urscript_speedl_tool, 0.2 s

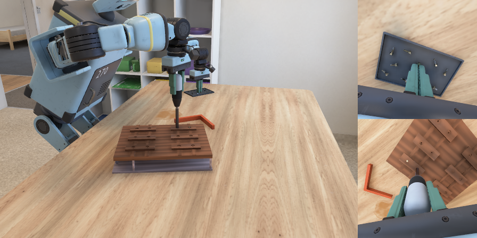R -9 312 1043, 0 100 -1, -57 -1 -82, 36. L 113 511 1684, 0 100 0, -80 0 -60, 2. Base. Camera 1286, 0 38 93, 100 1 0

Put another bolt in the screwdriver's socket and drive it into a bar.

speedl(in_tool([0.000, 0.000, 0.000, 0.00, 0.00, 0.00]), a=5) # right
rq_move(254) # right
speedl(in_tool([0.000, 0.000, 0.000, 0.00, 0.00, 0.00]), a=5) # left
rq_move(254) # left
set_base([0.000, 0.000, 0.00])
